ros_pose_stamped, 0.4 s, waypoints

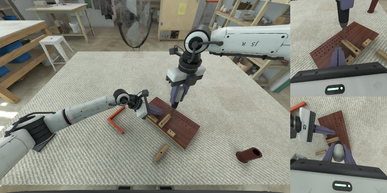R 459 -146 189, 0 0 -100, 35 -94 0, 34. L 479 -88 49, 13 -73 -66, -98 -18 0, 2. Base. Head 0 48. Camera 148 0 554, 67 0 -74, 0 -100 0
right_pose: {position: {x: 0.4588, y: -0.1458, z: 0.1886}, orientation: {x: -0.984, y: -0.177, z: 0.000, w: 0.000}}
right_gripper: {position: 0.0344}
left_pose: {position: {x: 0.4788, y: -0.0875, z: 0.0490}, orientation: {x: 0.700, y: -0.585, z: 0.314, w: 0.262}}
left_gripper: {position: 0.0016}
base: {forward: 0.0000, left: 0.0000, turn_left: 0.000}
head: {pan: 0.000, tilt: 0.837}

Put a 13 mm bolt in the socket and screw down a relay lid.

right_pose: {position: {x: 0.4576, y: -0.1455, z: 0.2112}, orientation: {x: -0.981, y: -0.192, z: 0.000, w: 0.000}}
right_gripper: {position: 0.0005}
left_pose: {position: {x: 0.4756, y: -0.0817, z: 0.0735}, orientation: {x: 0.701, y: -0.586, z: 0.311, w: 0.262}}
left_gripper: {position: 0.0001}
